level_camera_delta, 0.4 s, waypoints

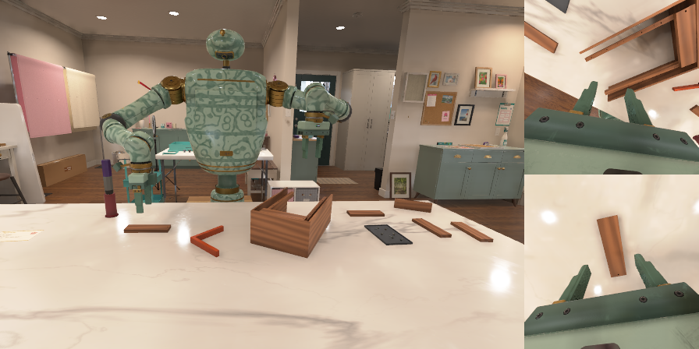R -401 320 868, 0 100 0, -9 0 100, 76. L 186 144 964, -1 100 0, -90 0 -44, 48. Base. Camera 417, 1 23 97, 100 -2 0

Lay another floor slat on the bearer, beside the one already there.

R501505501500449500494 L500500500 B500500500
